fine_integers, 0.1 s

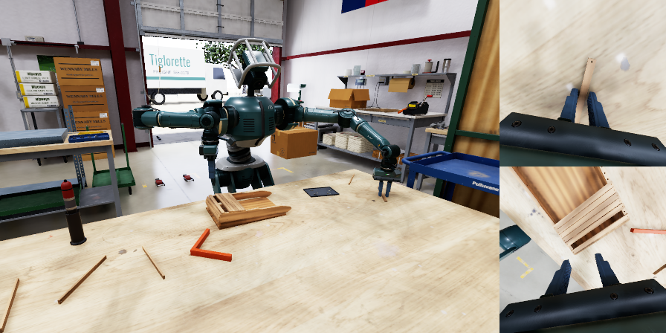R 321 -331 171, 1 0 -100, 90 -43 1, 44. L 547 444 13, 0 0 -100, -69 -72 -1, 19. Base. Camera 1262 -670 512, -84 45 -30, 47 88 1
32080,-33084,17113,26569,16718,99,4428,54708,44390,1315,-29103,11706,-38,1931,0,0,0

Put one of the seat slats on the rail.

32066,-33060,17108,26569,16719,99,4428,54707,44403,1312,-29097,11698,-48,1631,0,0,0
